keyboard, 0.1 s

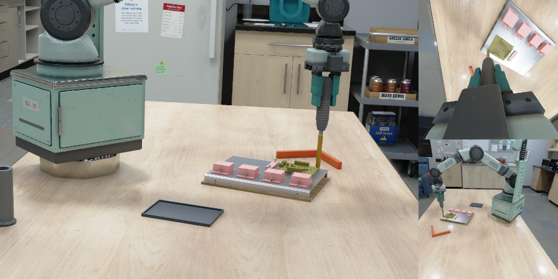R 288 302 1644, -1 100 0, -94 0 -33, 31. Camera 502, 1 24 97, 100 -4 0

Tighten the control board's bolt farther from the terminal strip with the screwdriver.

> f1 x31
